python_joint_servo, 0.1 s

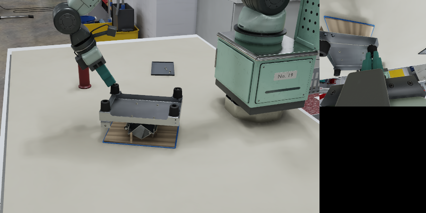R joints 1 59 -2 75 0 75 -2, 481 -52 138, -49 -1 -87, 0 -100 1, 6. Camera 674 1009 591, -28 -85 -45, -95 31 2
arm.servo_j([0.010, 1.037, -0.037, 1.313, 0.000, 1.309, -0.038])
arm.gripper.move(0.006)

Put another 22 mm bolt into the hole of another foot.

arm.servo_j([0.010, 1.040, -0.037, 1.313, -0.001, 1.306, -0.038])
arm.gripper.move(0.000)
